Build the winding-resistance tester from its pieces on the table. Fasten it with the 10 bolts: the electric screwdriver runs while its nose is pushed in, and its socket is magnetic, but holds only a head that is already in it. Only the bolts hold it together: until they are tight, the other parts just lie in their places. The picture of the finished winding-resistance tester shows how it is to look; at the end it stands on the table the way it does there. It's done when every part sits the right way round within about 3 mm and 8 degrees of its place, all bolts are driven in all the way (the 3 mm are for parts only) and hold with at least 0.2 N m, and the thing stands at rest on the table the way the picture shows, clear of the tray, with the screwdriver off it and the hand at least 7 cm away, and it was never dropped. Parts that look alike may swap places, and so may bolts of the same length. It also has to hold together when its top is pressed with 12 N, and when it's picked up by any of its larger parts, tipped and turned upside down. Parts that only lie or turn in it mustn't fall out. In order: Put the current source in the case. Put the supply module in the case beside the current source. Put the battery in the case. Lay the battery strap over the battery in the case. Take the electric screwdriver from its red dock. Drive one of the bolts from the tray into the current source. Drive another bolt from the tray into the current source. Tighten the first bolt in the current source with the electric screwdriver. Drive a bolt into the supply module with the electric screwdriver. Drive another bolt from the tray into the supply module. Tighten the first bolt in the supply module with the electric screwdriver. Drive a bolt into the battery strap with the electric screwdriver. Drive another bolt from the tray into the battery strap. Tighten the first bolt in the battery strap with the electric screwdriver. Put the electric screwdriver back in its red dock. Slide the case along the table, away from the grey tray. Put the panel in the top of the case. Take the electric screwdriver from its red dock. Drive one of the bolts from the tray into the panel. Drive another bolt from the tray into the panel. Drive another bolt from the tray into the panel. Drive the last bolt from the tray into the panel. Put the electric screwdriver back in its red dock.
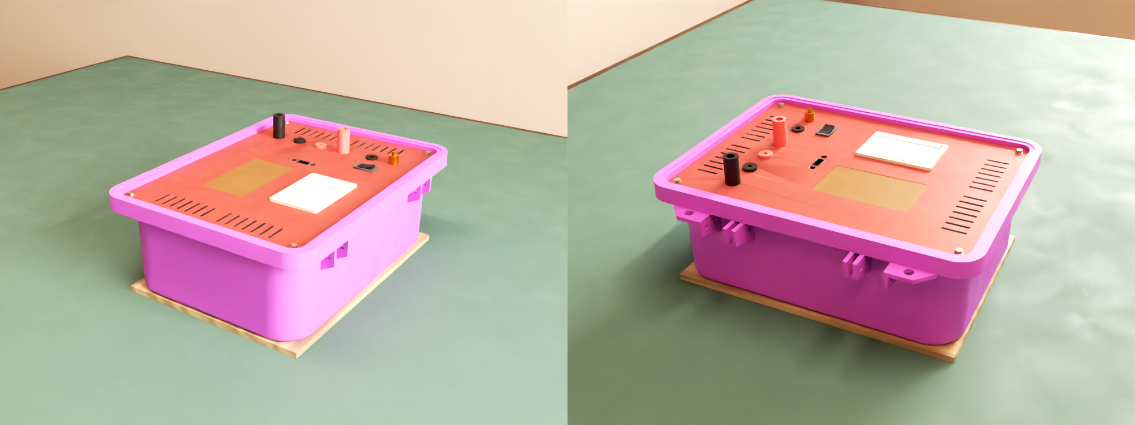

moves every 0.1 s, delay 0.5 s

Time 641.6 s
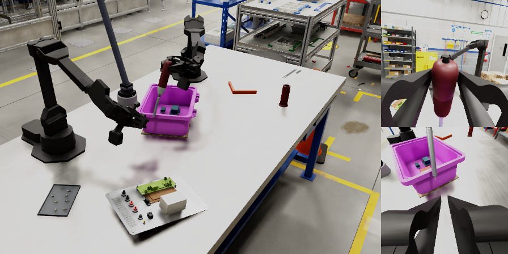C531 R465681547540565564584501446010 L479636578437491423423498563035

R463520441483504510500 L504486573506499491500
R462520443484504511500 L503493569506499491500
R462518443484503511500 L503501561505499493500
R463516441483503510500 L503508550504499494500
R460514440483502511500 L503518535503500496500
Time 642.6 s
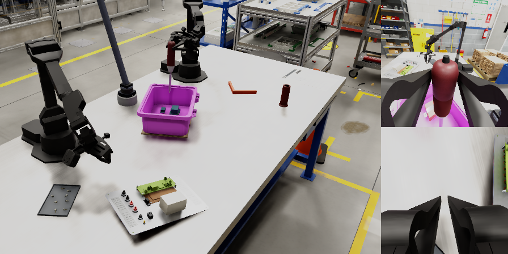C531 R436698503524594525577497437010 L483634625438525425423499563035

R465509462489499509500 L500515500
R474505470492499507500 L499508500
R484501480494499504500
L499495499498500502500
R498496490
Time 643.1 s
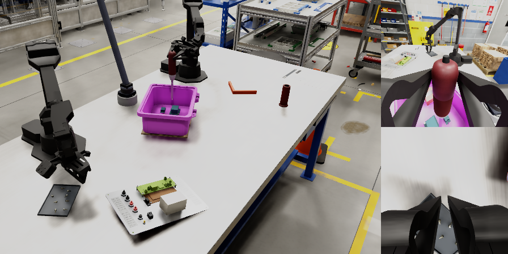C531 R417706484507599508577500436010 L483648630438529427423499564035

hold
hold
hold
hold
hold
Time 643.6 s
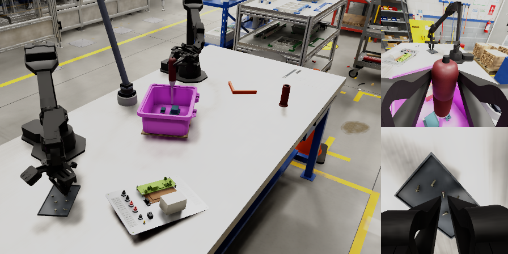C531 R406710476496600500578503437010 L483655631439530427423498564035

hold
hold
hold
hold
hold
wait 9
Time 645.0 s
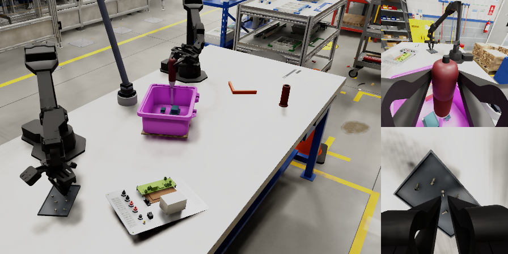C531 R406710476496600499578503437010 L483656631438530427423498564035

hold
hold
hold
hold
hold
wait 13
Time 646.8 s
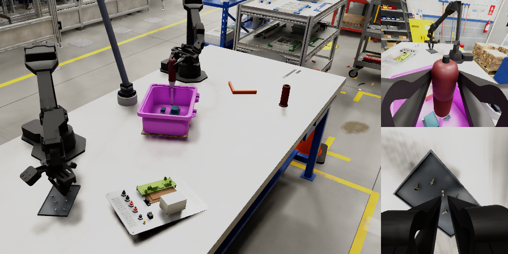C531 R406710475496600499578503437010 L483656631438530427423498564035

hold
hold
hold
hold
hold
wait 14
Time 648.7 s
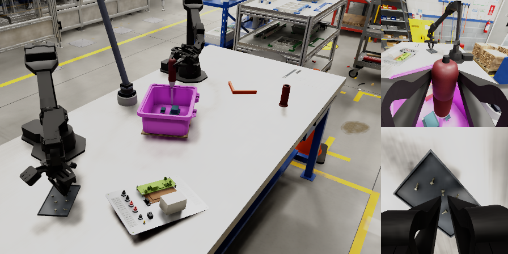C531 R406710475496600499578503437010 L483656631438530427423498564035

hold
R500499497 L499487499
R500503499 L499485499
R500507502 L498483499496500501500
R500511505 L498481499
R501509504 L498480499495500501500
hold
R502502501
hold
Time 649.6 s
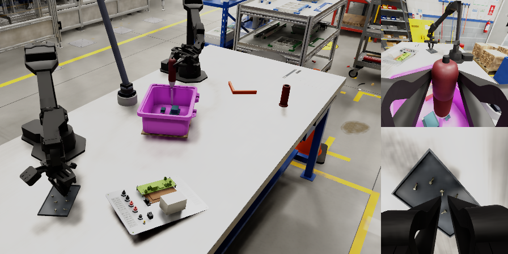C531 R406710475496600498578502437010 L483656631438530427423497564035

hold
hold
hold
hold
R502500501
hold
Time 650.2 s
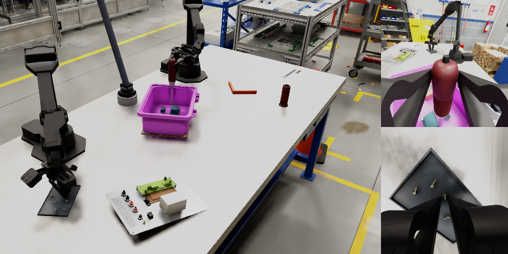C531 R406713476496600498578502437011 L483656631438530427423497564035

R503498501
hold
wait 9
R504498502
hold
hold
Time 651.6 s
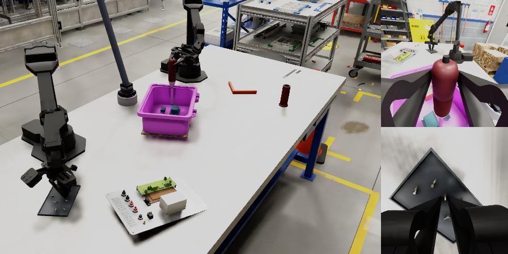C531 R406713476496600498578502437011 L483656631438530427423497564035

hold
hold
hold
hold
hold
R504498502500499500490
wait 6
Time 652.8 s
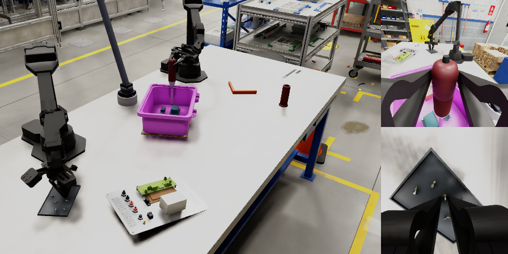C531 R406713476496600498577502437010 L483656631438530427423497564035

hold
hold
hold
hold
hold
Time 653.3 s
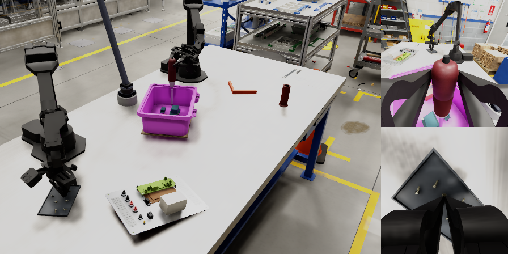C531 R405713477495600499578503437002 L483656631438530427423497564035

hold
hold
hold
hold
hold
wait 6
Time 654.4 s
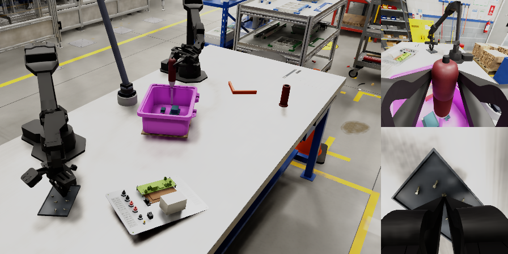C531 R405713477495600499578503437002 L483656631438530427423497564035

hold
hold
hold
hold
hold
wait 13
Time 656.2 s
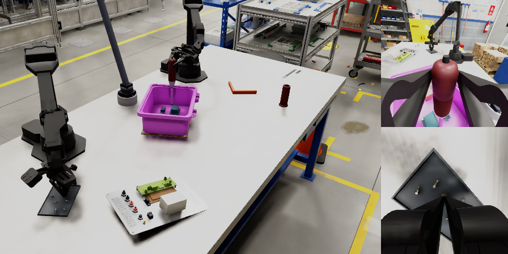C531 R405713477495600499578503437002 L483656631438530427423497564035

hold
hold
hold
hold
hold
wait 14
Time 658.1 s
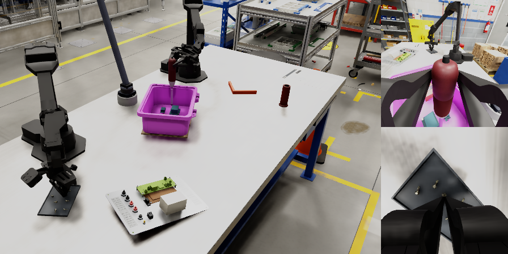C531 R405713477495600499578503437002 L483656631438530427423497564035

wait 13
L498485500
L497488501
L496492503
L496496504
L496495504
hold
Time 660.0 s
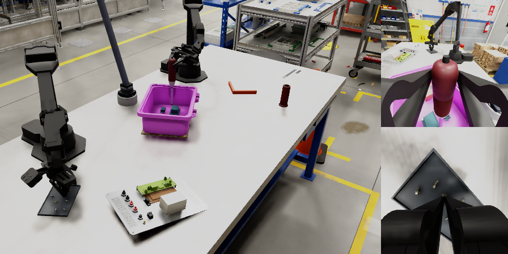C531 R405713477495600499578503437002 L483656631438530427423497564035

L497490501497500501500
hold
hold
hold
hold
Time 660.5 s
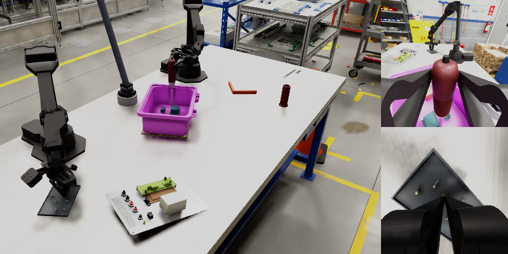C531 R405713477495600499578503437002 L482657632438529427423499564035

hold
hold
hold
hold
hold
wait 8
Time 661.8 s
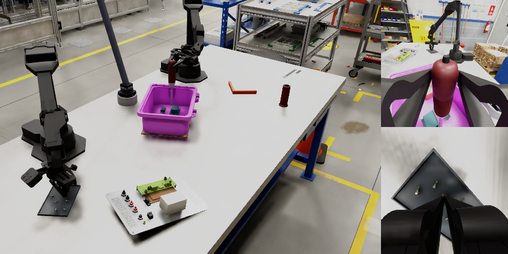C531 R405713477495600499578503437002 L482658632438529427423498564035

hold
hold
hold
hold
hold
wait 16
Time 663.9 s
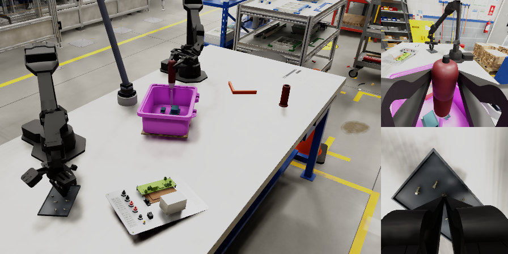C531 R405713477495600499578503437002 L482658632438529427423498564035

hold
hold
hold
hold
hold
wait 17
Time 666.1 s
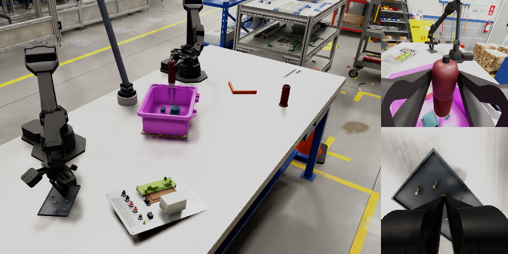C531 R405713477495600499578503437002 L482658632438529427423498564035

hold
L498488500
L498491500
L498494500
hold
L498494499
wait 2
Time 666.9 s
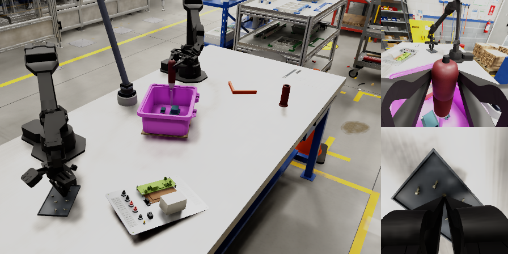C531 R405713477495600499578503437002 L482658632438529427423498564035

hold
hold
hold
hold
hold
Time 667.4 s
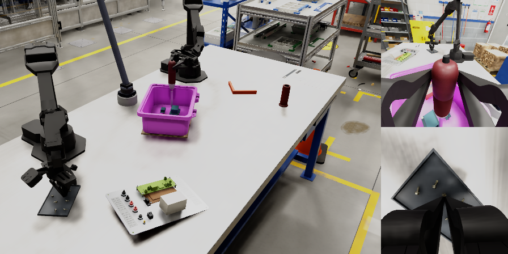C531 R405713477495600499578503437002 L482659632438529427423499564035

L498491500
hold
hold
L498491500
hold
L498491500
hold
L498492500
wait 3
L498492500
hold
hold
L500492499
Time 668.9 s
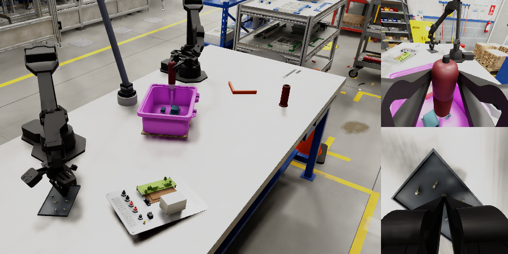C531 R405713477495600499578503437002 L482660632438529427423499564035

L501492499
hold
L500491499
hold
L499490500
hold
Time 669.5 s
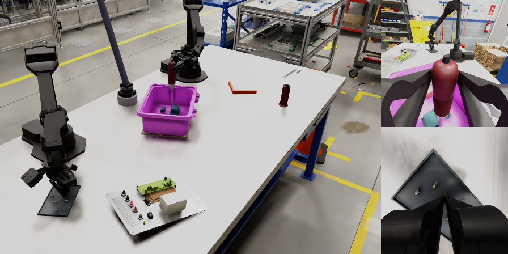C531 R405713477495600499578503437002 L482660632438529427423499564035

hold
hold
hold
hold
hold
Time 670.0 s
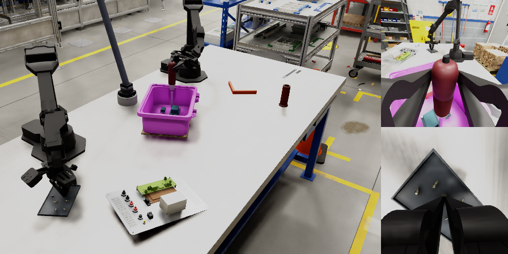C531 R405713477495600499578503437002 L482660632438529427423499564035

L499490499
L500491499
L500492498
hold
hold
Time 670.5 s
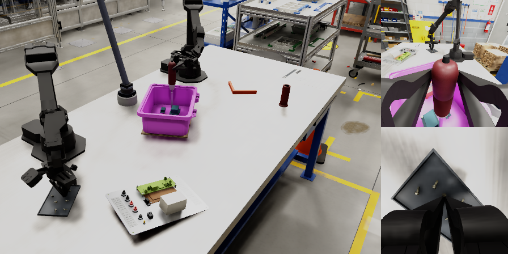C531 R405713477495600499578503437002 L482660632438529427423499564035

L500491499
hold
hold
hold
hold
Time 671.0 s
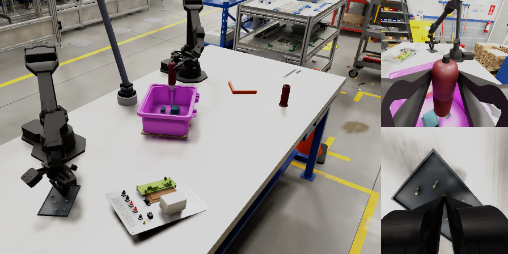C531 R405713477495600499578503437002 L482661632438529427423499564035

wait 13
L500490499
hold
L500489498
L500490499
L500491500
hold
L501492501
L501493502
L501494503
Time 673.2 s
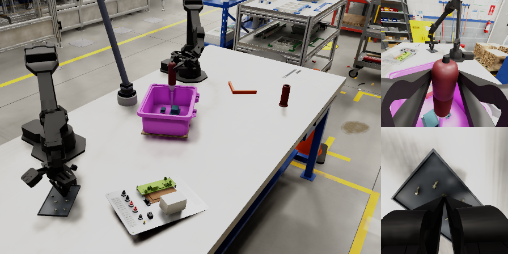C531 R405713477495600499578503437002 L482661632438529427423499564035

hold
hold
L500494502
hold
hold
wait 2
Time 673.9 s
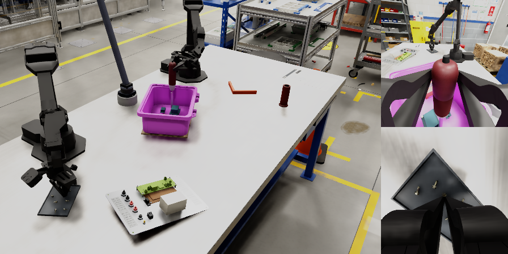C531 R405713477495600499578503437002 L483661633438528427423499564035

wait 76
L500495501
hold
L500496502
L500497502
L501498502
L501498502
L501499502
L501500502
L501500502
L501501502
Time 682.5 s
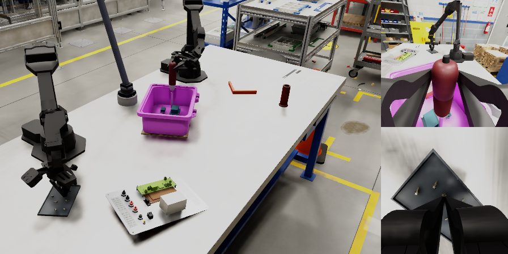C531 R405713477495600499578503437002 L483661633438527426423499564035

L501501502
L501502502
L502502503
L501502502
L501502502
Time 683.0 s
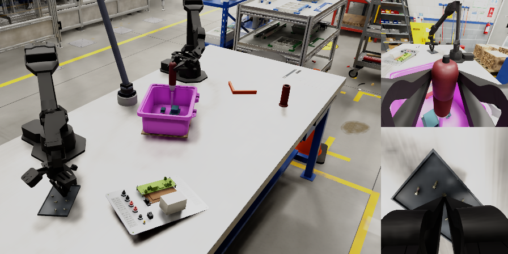C531 R405713477495600499578503437002 L483661633438527426423499564035

hold
hold
hold
hold
hold
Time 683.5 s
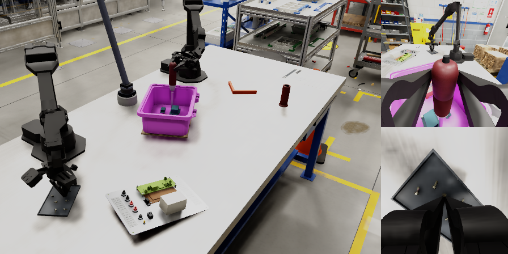C531 R405713477496600499578503437002 L483661634438526426423499564035

hold
hold
hold
hold
hold
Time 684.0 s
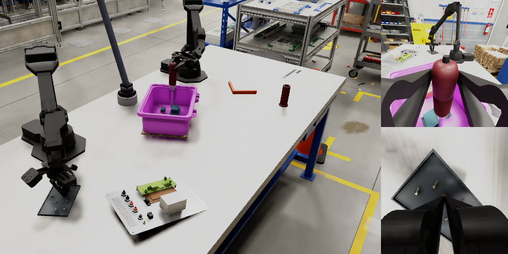C531 R405713477496600499578503437002 L483661634438526426423499564035

hold
hold
hold
hold
hold
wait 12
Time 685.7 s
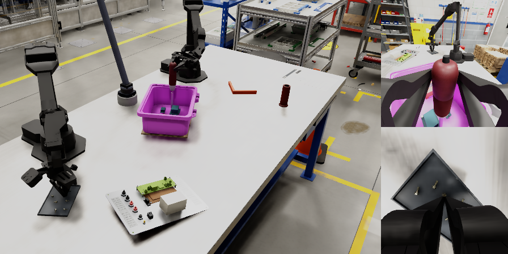C531 R405713477496600499578503437002 L483661634438526426423499564035

hold
hold
hold
hold
hold
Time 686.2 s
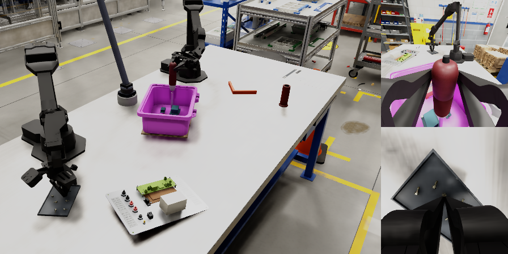C531 R405713477496600499578503437002 L483662634438526426423499564035

hold
hold
hold
hold
hold
